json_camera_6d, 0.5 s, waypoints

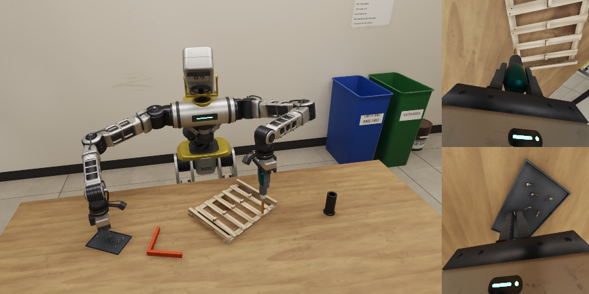R -448 347 1259, 4 87 50, 41 44 -80, 9. L 169 138 1257, 5 87 50, -35 -45 82, 37. Base. Camera 931, -4 -87 -50
{"right": {"position": [-0.448, 0.347, 1.259], "rotation": [0.913, -0.236, 0.334, 0.406, 0.442, -0.800], "gripper": 0.009}, "left": {"position": [0.169, 0.138, 1.257], "rotation": [-0.934, 0.216, -0.285, -0.354, -0.451, 0.819], "gripper": 0.037}, "base": [0.000, 0.000, 0.000]}

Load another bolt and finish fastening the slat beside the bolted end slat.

{"right": {"position": [-0.448, 0.350, 1.262], "rotation": [0.912, -0.236, 0.334, 0.407, 0.441, -0.800], "gripper": 0.010}, "left": {"position": [0.169, 0.144, 1.261], "rotation": [-0.934, 0.216, -0.285, -0.355, -0.452, 0.819], "gripper": 0.027}, "base": [0.000, 0.000, 0.000]}
